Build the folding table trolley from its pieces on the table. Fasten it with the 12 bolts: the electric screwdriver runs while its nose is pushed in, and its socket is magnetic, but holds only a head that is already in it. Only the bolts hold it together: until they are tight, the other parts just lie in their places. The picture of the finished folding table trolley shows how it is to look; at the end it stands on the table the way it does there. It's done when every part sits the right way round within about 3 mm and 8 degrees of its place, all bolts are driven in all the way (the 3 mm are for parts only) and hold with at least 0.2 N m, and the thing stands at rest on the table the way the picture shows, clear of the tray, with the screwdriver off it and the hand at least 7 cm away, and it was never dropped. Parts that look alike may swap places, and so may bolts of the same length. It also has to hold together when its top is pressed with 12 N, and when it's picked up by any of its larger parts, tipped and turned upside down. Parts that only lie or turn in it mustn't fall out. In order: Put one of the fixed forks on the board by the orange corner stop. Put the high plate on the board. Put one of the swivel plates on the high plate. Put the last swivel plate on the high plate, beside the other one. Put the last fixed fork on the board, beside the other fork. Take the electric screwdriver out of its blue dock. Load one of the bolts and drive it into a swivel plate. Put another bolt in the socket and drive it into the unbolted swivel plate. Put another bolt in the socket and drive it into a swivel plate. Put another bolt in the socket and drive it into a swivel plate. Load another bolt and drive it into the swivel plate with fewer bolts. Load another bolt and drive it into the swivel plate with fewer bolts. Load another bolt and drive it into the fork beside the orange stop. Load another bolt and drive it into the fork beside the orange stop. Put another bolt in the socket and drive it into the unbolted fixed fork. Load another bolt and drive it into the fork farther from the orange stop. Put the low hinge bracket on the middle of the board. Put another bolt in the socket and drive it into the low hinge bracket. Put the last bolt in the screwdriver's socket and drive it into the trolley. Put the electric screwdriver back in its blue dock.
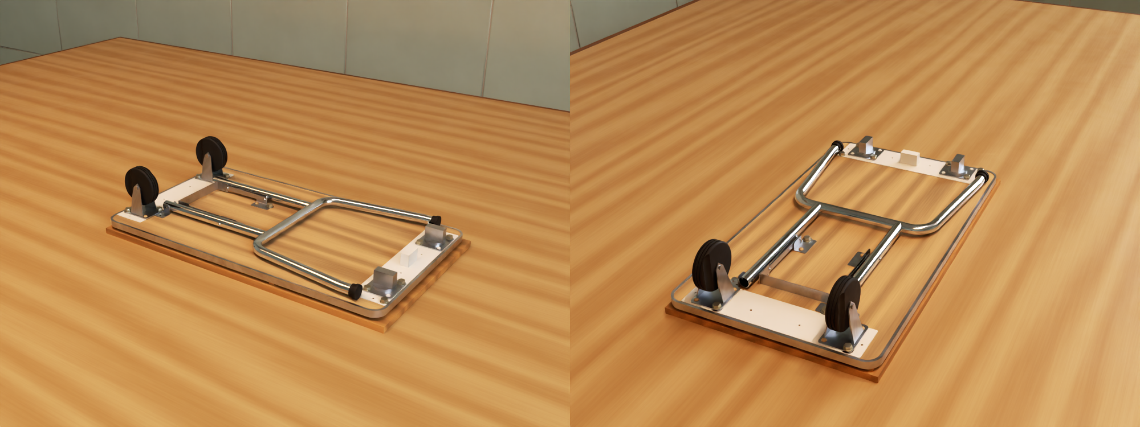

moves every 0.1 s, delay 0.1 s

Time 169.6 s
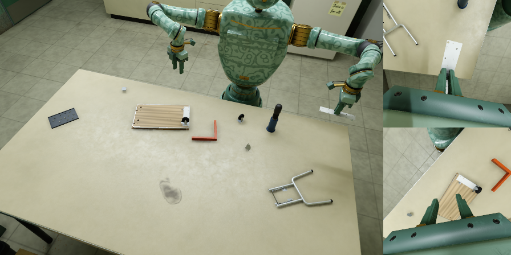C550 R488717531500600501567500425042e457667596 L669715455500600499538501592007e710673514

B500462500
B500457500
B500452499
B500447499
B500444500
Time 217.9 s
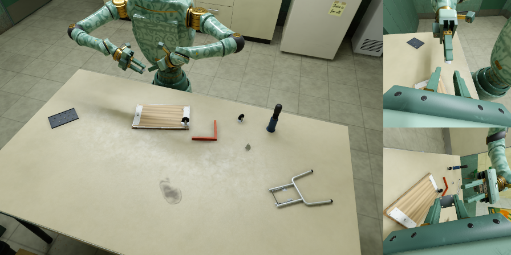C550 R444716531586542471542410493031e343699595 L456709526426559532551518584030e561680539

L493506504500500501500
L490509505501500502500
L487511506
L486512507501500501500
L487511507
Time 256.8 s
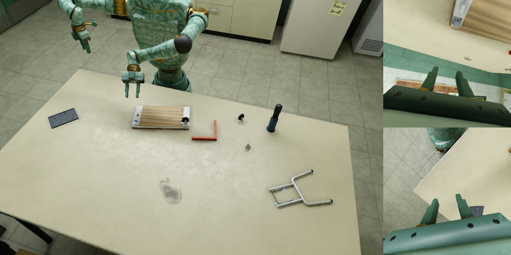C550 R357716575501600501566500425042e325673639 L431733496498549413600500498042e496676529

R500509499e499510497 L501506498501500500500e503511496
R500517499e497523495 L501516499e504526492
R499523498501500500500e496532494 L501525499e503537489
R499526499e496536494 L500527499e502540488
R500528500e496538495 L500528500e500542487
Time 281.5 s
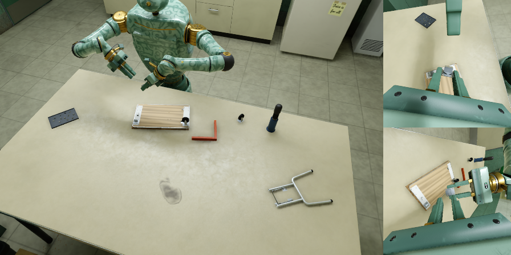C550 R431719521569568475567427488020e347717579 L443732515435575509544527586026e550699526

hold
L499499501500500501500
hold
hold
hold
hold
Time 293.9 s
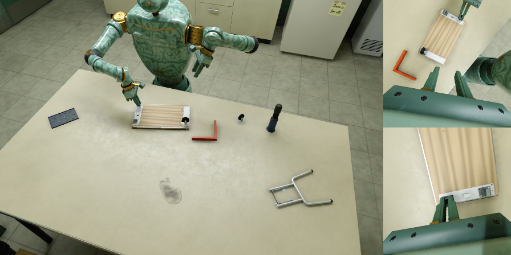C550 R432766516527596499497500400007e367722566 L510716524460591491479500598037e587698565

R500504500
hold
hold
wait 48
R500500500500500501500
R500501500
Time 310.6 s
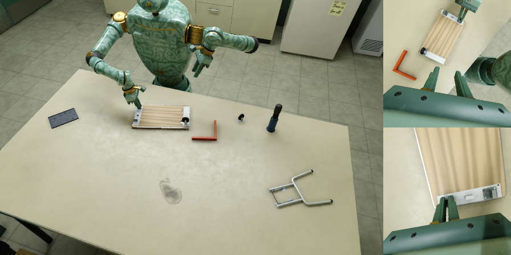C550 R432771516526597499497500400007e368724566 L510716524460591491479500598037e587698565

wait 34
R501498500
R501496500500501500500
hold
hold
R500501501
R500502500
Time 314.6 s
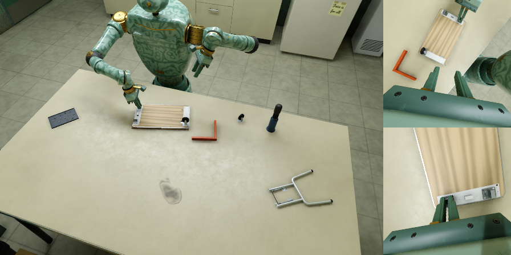C550 R433770516526597499496500400007e368724566 L510716524460591491479500598037e587698565

R500502500
hold
hold
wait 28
R501501500500500500525
hold
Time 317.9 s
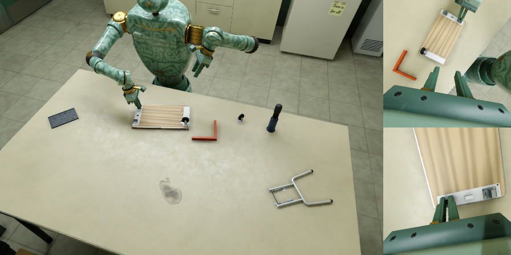C550 R433770516526597499496500400007e368724566 L510716524460591491479501598037e587698565

hold
hold
hold
R499500501
hold
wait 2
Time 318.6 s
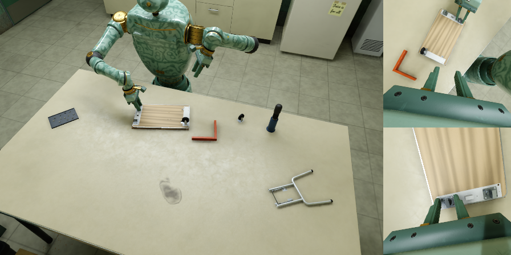C550 R433771516526597499496500400032e368724566 L510716524460591491479500598037e587698565

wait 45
R500499500500500500468
hold
hold
hold
hold
hold
hold
hold
hold
hold
hold
hold
hold
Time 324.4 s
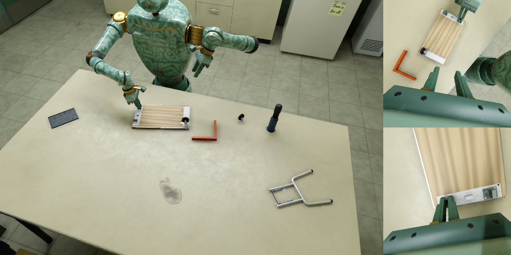C550 R433771516526597499496500400007e368724566 L510716524460591491479500598037e587698565

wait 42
R501499501500500501500
R501499501500499502500
R501500500500497501500
R500500499500497500500
R500500500500499500500
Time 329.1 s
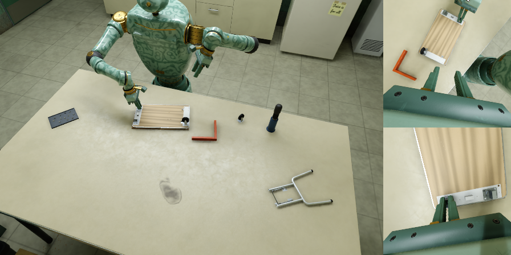C550 R433771516524597500499501400007e369723566 L510716524460591491479501598037e587698565

R500500500499502500500
R500500501499505499500
R500500502500505499500
R501499501500500500500
R501499501500496500500
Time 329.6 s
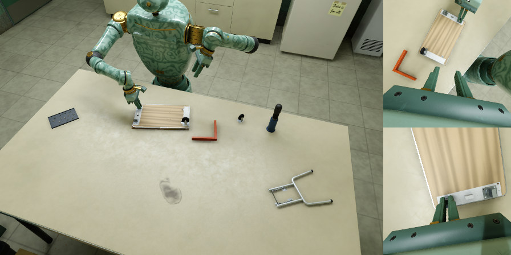C550 R433771516524597498494500400007e368724566 L510716524460591491479500598037e587698565

R501499500500495500500
R501500500500495500500
R500500500500499500500
R500500500500504500500
R499500501500506500500e499507503
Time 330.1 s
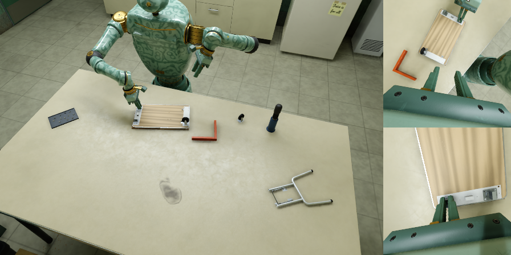C550 R433771516524597500499500400007e369723566 L510716524460591491479501598037e587698565

R499500501500506500500
R500500501500501500500
R501500500500497500500
R501500500500497500500
hold
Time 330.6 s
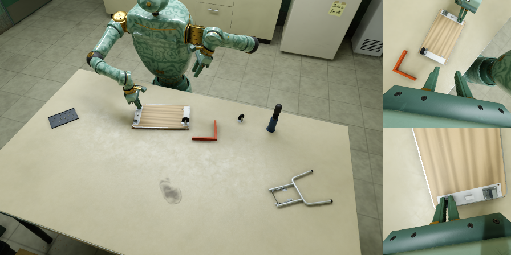C550 R433771516524597499496500400007e369724566 L510716524460591491479500598037e587698565

hold
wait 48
R500500501500500500525
hold
hold
hold
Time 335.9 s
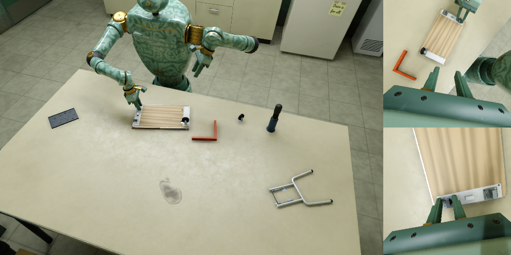C550 R433771516524597500497500400032e369724566 L510716524460591491479500598037e587698565

hold
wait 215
R500499500500500500468
hold
hold
hold
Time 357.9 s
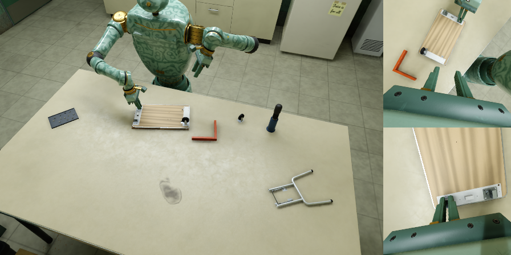C550 R433771516524597500497500400007e369724566 L510716524460591491479500598037e587698565

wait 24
R500499500
R500498500
R500497500
R500497500
R500496501
R500495501
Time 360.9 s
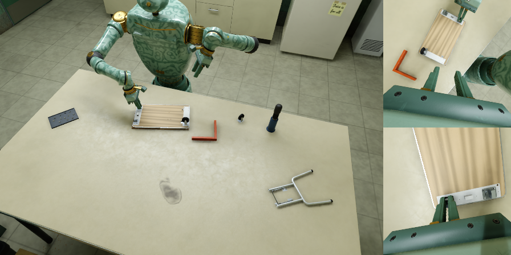C550 R433770515524597500497500400007e369724566 L510716524460591491479500598037e587698565

R500493501
R500489501
R500484501
R500480502
R501480502500502500500
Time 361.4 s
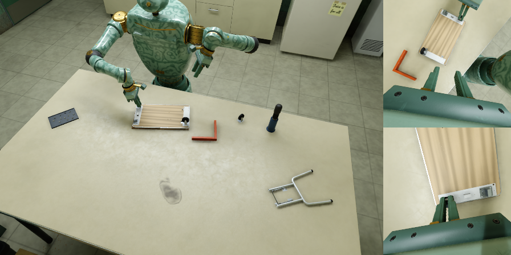C550 R433765516524597500497500400007e369721565 L510716524460591491479500598037e587698565

R501482501501504500500
R500487500502508501500
R499492500503512502500
R499496500503515502500
R500498500503516503500
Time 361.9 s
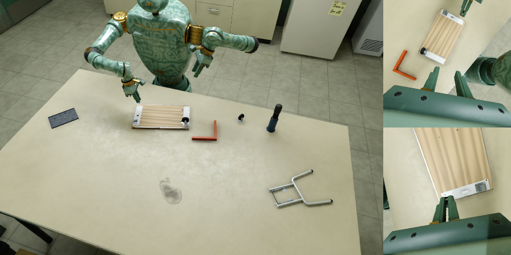C550 R433757516522597499485503401007e369716564 L510716524460591491479500598037e587698565

R500500500503517503500
R499500500503518503500
R499500501503518502500
R499499501503518503500
R499499501503517503500e505503498
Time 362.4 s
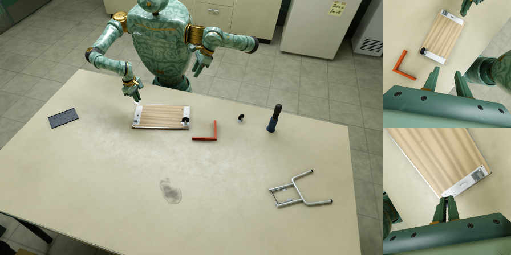C550 R432757516517598499454507412007e370716563 L510716524460591491479500598037e587698565

R499499500502517503500
R500499500502518503500
R499499500502518503500
R499499500502518502500
R499500500502517502500
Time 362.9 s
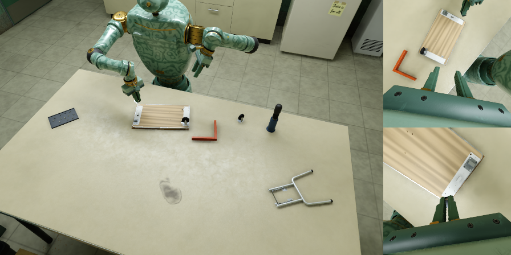C550 R432757516511599498427507432007e373716562 L510716524460591491479500598037e587698565

R499500500502518503500e503494498
R499499500501518503500
R499498501501518503500
R499499501501518503500
R499499501501518503500e502494498
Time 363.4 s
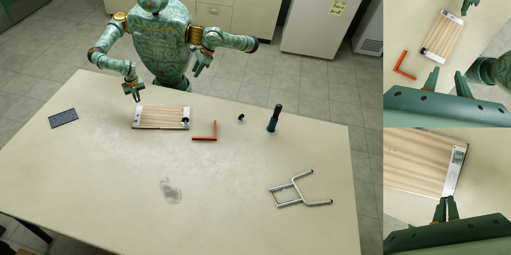C550 R432757516506600498408505461007e374715562 L510716524460591491479501598037e587698565

R499499500500517503500
R499499500500517502500e502494499
R499500501501518502500
R499499502500518503500e502494499
R500500501500517503500
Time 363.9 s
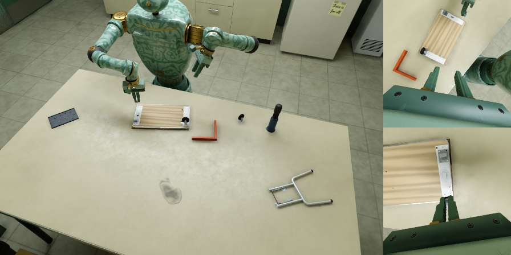C550 R431757516500600499400500494007e376712561 L510716524460591491479501598037e587698565

R500499500500518502500
R499499500500518502500e503494498
R499498500499518503500
R500498501499518503500
R500499501499518503500
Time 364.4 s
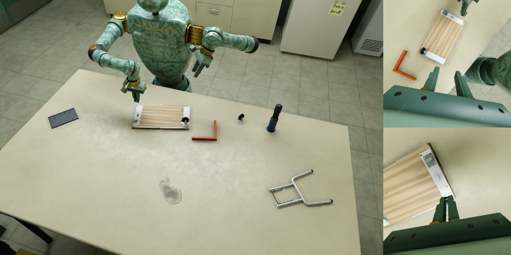C550 R431757516495600499404495528007e377710560 L510716524460591491479500598037e587698565

R499499501499517503500e502493498
R499499501499517503500
R500499500498518503500
R500499500498518503500e504493499
R499499501498517503500
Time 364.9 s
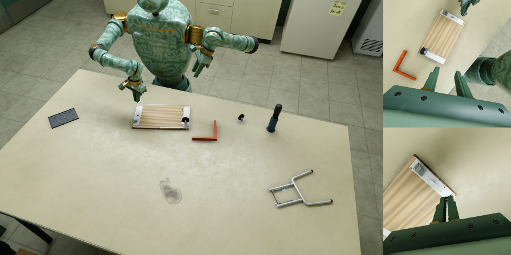C550 R431757516489599499419492558007e379708559 L510716524460591491479500598037e587698565

R499498501498517502500
R499499500498518502500
R499499500497518503500e504493499
R500499501497517503500
R500498501497518503500
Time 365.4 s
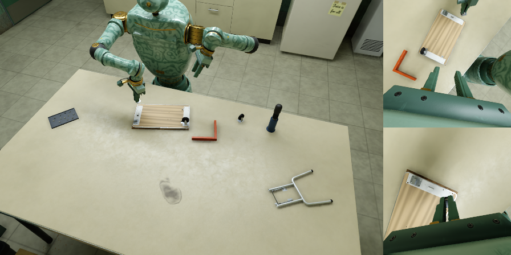C550 R431756516484599500443491582007e381706559 L510716524460591491479500598037e587698565

R499499501497518503500
R499499501497518503500e503493499
R500498500497517503500
R500498500496517502500
R499499500496517502500e503494499
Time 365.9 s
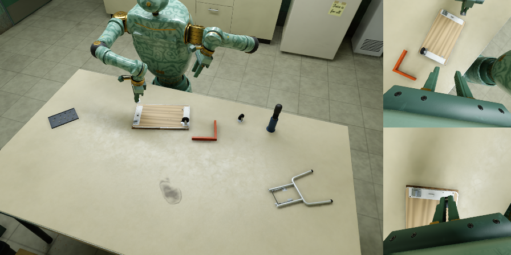C550 R431756516478598500474494596007e383703558 L510716524460591491479500598037e587698565

R498502501497516503500
R499506502497513502500
R500512501498509501500
R499518500499506501500
R499520499499503501500
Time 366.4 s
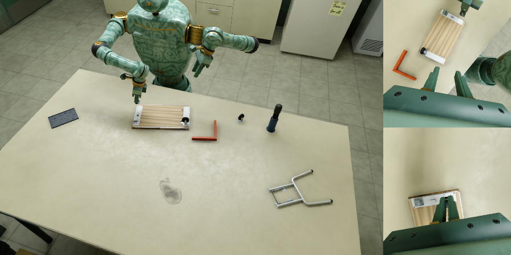C550 R430759516475597501500499600007e384704558 L510716524460591491479500598037e587698565

R500520500
R500515501e501505500
R500510502
hold
R500501501
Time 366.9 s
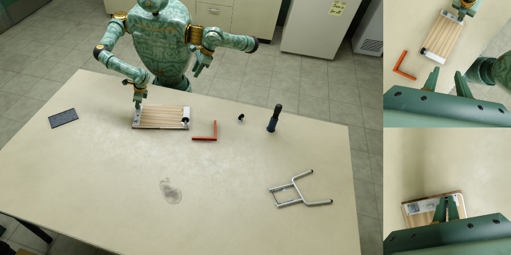C550 R430768515474597501503500600007e385708558 L510716524460591491479501598037e587698565

hold
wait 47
R500500500500501499500
R501501501
R500501501500500499500
R500502501
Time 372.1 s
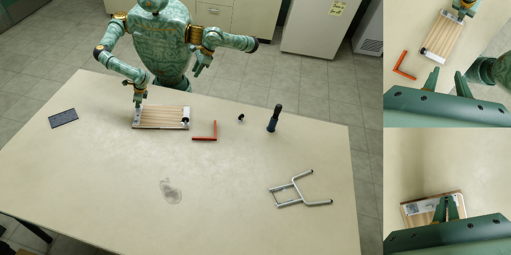C550 R430769516475597501504500600007e385709558 L510716524460591491479500598037e587698565

R500503501
R500503501
R500503500
R500503500
R500503501
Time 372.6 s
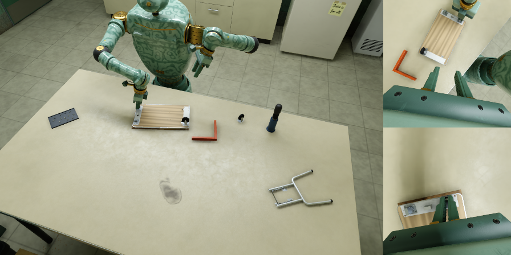C550 R430770516475597501503500600007e384710558 L510716524460591491479500598037e587698565

R500502501
hold
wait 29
R500501501501500500525
hold
R500501501500500500500
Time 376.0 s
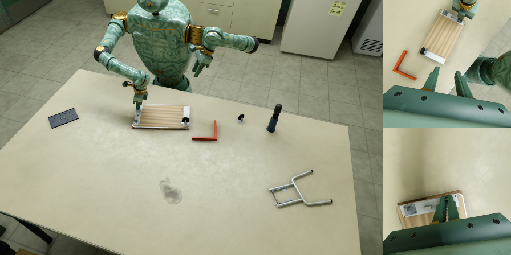C550 R430771516476597501503500600015e385711558 L510716524460591491479501598037e587698565

hold
hold
hold
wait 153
R500499500 L501500500500500500503
R500497500 L505503499501499499500
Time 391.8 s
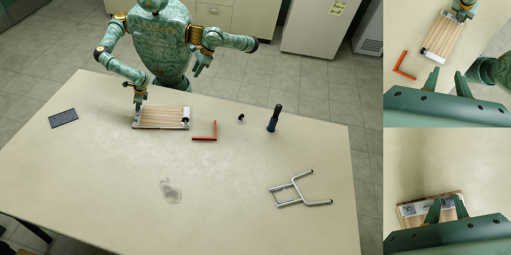C550 R430771516476597501503499600032e385711558 L510716524460591491479500598040e587698565

R500493501 L512507496501498498492
R501487501 L521513492502496496500
R502481501 L529517489503495495496
R503475501 L535520486504493493500
R502470502500499500500 L539521484504492492496
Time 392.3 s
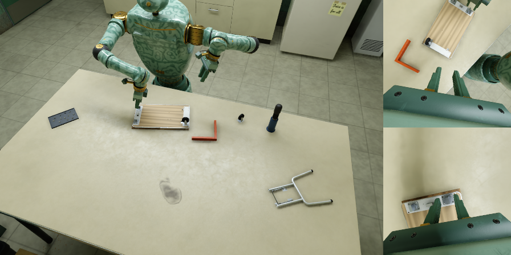C550 R431765516476597501503500600032e384707558 L521722519466594493473498596028e588700568

R498466503500498500500 L542523484504492492500
R493467507500496499500 L544524484503493492497
R485472513502492498500 L544524484503493492500
R478477519503488498500 L543524483503492491500
R470480524503486498500 L543524483502492491500
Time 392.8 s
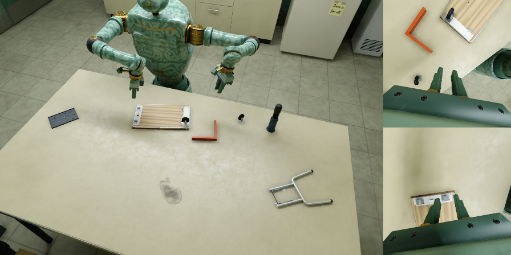C550 R427749520478597500494499600032e379697559 L544735510480598496459495591021e590702572

R466483528504485497500 L544524483502492491500e499504499
R464484529504484497500 L545522482502492491500
R464484528504483497500 L543521482502492492500
R466484528503483497500 L538517485501493493500
R466485529503483497500 L533514488501494493500
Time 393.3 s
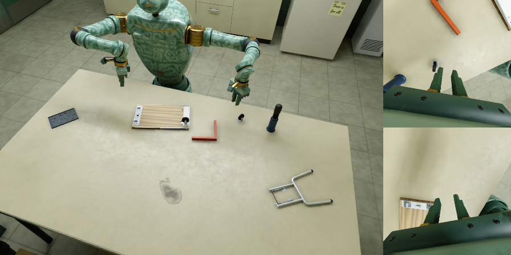C550 R408740534483599499465495593032e357691570 L567748501495600500446497584021e589703571

R466485529504483497500 L524510491500496495500
R467485529503483497500 L514506494500498497500
R466485529503483498500 L506502498500499498500
R464484530503482498500
R464484529502483497500
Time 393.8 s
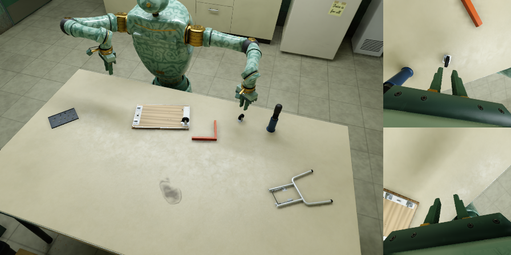C550 R390731549489599499437494577032e338686589 L576752498501600501442500581021e588703568

R464483528502483497500 L500499500
R465483528502483497500
R466483528502483497500
R465483528501483497500
R467484527501483498500
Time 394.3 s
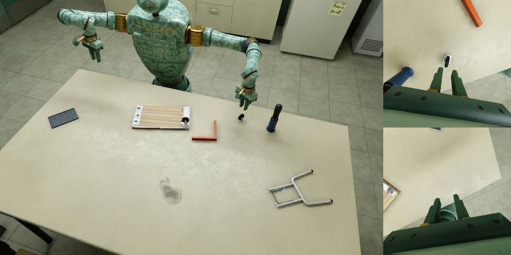C550 R371722564495600499415497553032e327684615 L576752498501600501442500581021e588703568

R472486525501485498500
R478488522501488498500
R484492516501492499500
R490495509501495500500
R495498504
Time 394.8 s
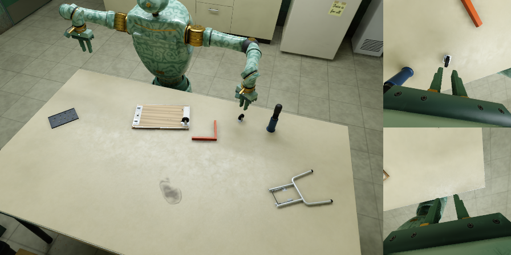C550 R359716575500600498406500533032e324687633 L576752498501600501442500581021e588703568

hold
hold
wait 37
L500501500
L500504500
L500509500
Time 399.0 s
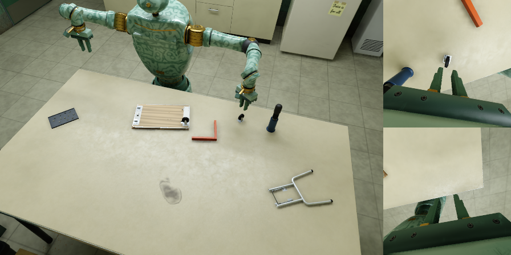C550 R358716576499600499405500532032e324687634 L576752498501600501442500581021e588703568

L500514500
L500517500
L500520500
L499519500
L500516501
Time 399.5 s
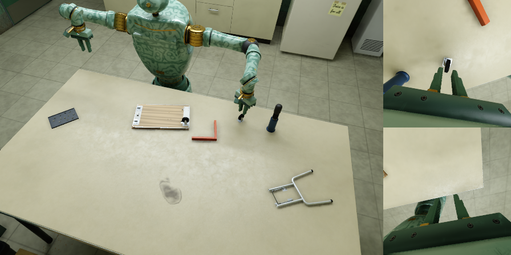C550 R358716576499600499405500532032e324687634 L576761497501600501442500581021e588704568

L500511501
L500509501
L500507500500500501500
L500505499
hold
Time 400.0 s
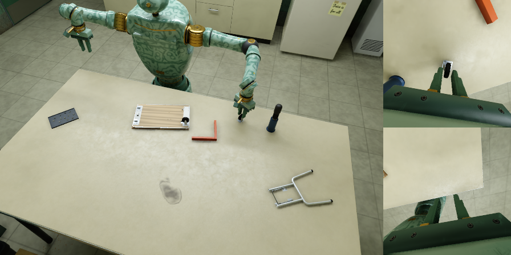C550 R358716576499600499405500532032e324687634 L576767497500600501442499581021e588704568

hold
L500500501500500500479
hold
hold
L500499500
hold
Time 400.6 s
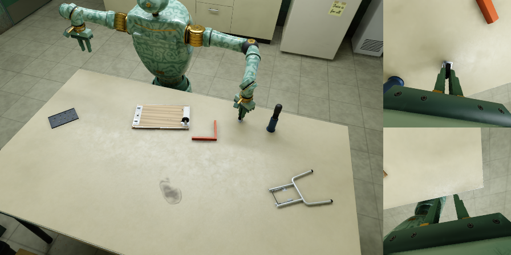C550 R358716576499600499405500532032e324687634 L576767497500600501442499581009e588704568

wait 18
L500498500
L500494500
L500487501
L499480501
L495477501500501500500
L488476503500503500500
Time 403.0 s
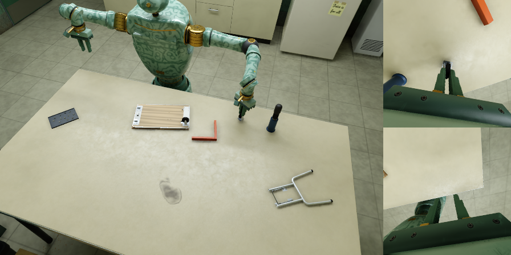C550 R358716576499600499405500532032e324687634 L576762497500600501442500581009e588704568

L479479505500505500500
L470484508500507500500
L462490510500509500500
L456494512500511500500
L452497513501512500500
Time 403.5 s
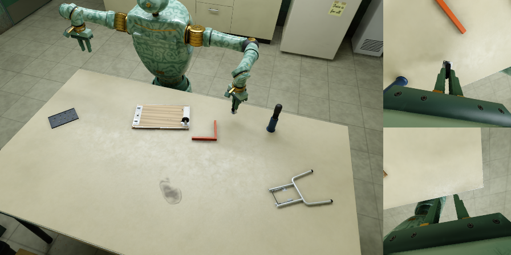C550 R358716576499600499405499532032e324687634 L563753500501600500451501587009e588703568

L450497512501512501500
L450496511500512501500
L450495511500512501500
L450495511500512500500
L451496512501512500500e485494475
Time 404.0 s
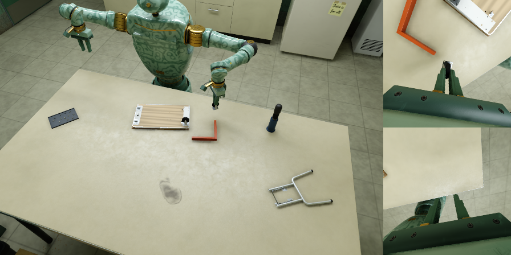C550 R358716576499600499405499532032e324687634 L537751506501600499471501596009e585703560

L452496513500512501500
L453495513500511501500
L453498513500511500500e478494472
L457499511500510500500
L466503509500508501500
